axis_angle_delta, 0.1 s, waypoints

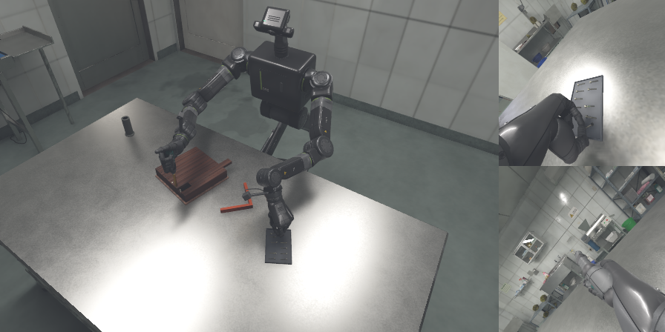R 770 -13 223, 49 87 -2, 87 -49 1, 0, tips 66 95 80, 22 48 74, 5 46 74, -12 44 73, -30 50 75. L 675 377 11, -3 -5 -100, -45 -89 6, 0, tips 18 -40 106, 20 -50 107, 7 -44 64, -10 -42 57, -22 -41 52. Base. Camera 1366 722 1059, -61 -41 -68, -57 82 1

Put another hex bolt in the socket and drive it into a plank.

right position: 0.0 -0.1 -1.0; rotation: 0.97 0.12 -0.19 0.9; thumb: -0.2 0.1 0.0; index: 0.0 0.0 -0.2; middle: 0.0 0.0 -0.3; ring: 0.0 0.0 -0.3; little: 0.0 0.0 0.0
left position: 0.1 0.0 -0.1; rotation: -0.45 0.09 0.89 0.2; thumb: 0.1 -0.3 -0.2; index: 0.1 0.2 -0.1; middle: 0.0 0.0 0.0; ring: 0.1 0.1 0.1; little: 0.1 0.0 0.0
base: 0.0 0.1 0.0
